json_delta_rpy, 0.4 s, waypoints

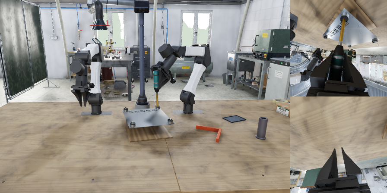R 306 -322 139, 37 -3 -93, 9 100 0, 18. L 221 79 210, 44 -59 -68, 80 59 0, 33. Camera 1451 -45 502, -96 4 -27, 4 100 0

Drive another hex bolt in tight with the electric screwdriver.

{"right": {"position": {"x": 0.2, "y": 0.1, "z": 0.1}, "rotation": {"roll": 0.0, "pitch": 0.0, "yaw": 0.1}}, "left": {"position": {"x": 6.9, "y": -9.6, "z": -0.6}, "rotation": {"roll": 4.8, "pitch": 3.4, "yaw": 0.0}, "grip": 0.30}}
